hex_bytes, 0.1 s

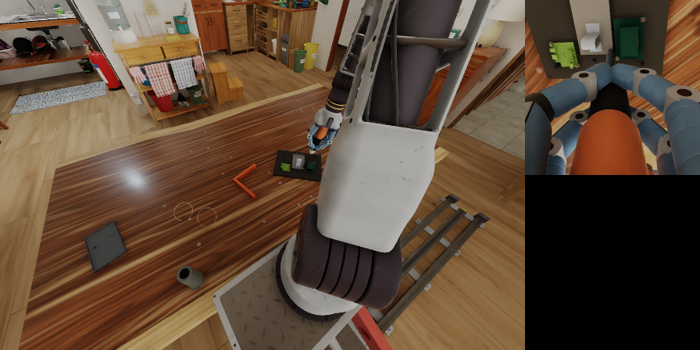R 216 461 550, -17 98 -6, 96 16 -24, 0, tips 20 -6 145, 18 5 146, -18 5 146, -18 -9 145. Base. Head -34 50. Camera 1373, 0 77 64, 100 0 0

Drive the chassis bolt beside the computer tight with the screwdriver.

800800800800800800FF6800800800800800800800800800800800800800800800800800
